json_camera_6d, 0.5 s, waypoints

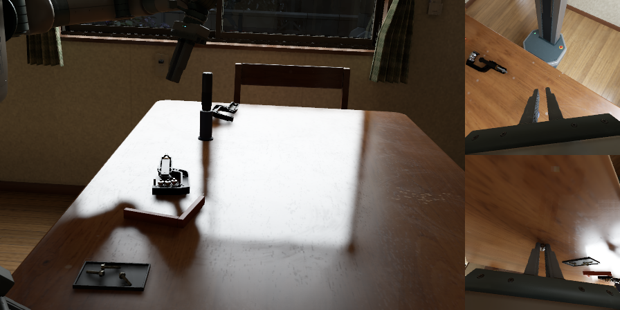R -219 250 720, 58 57 58, -52 -29 81, 13. L -177 -231 1633, -35 94 5, -63 -27 73, 18. Base. Camera 490, 4 -95 -31
{"right": {"position": [-0.219, 0.250, 0.720], "rotation": [-0.626, 0.770, -0.124, -0.517, -0.291, 0.805], "gripper": 0.013}, "left": {"position": [-0.177, -0.231, 1.633], "rotation": [-0.694, -0.224, -0.684, -0.630, -0.273, 0.727], "gripper": 0.018}, "base": [0.000, 0.000, 0.000]}

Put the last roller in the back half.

{"right": {"position": [-0.218, 0.233, 0.712], "rotation": [-0.627, 0.769, -0.124, -0.517, -0.291, 0.805], "gripper": 0.000}, "left": {"position": [-0.177, -0.231, 1.633], "rotation": [-0.697, -0.229, -0.680, -0.625, -0.270, 0.732], "gripper": 0.018}, "base": [0.000, 0.000, 0.001]}
